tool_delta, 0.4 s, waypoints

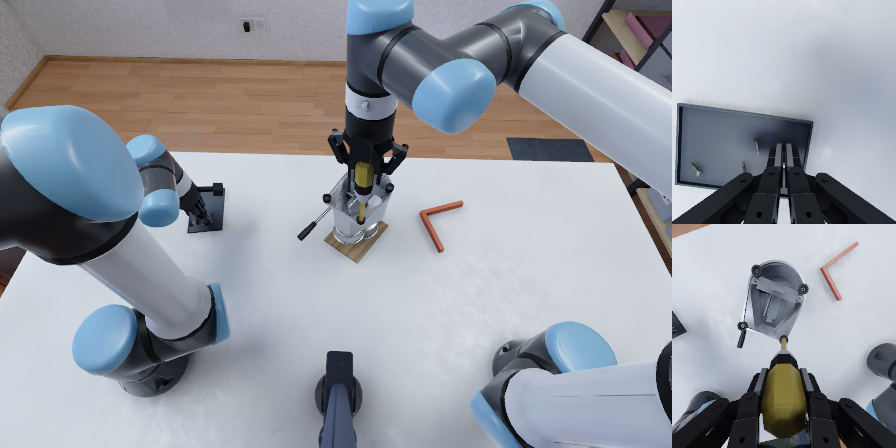R 53 492 422, 1 100 -1, 95 -1 -31, 34. L -364 821 537, 14 99 4, 25 0 -97, 2. Camera 850, 0 85 53, 100 0 0

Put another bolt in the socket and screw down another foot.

R499500482500499500491 L500500500500500500498
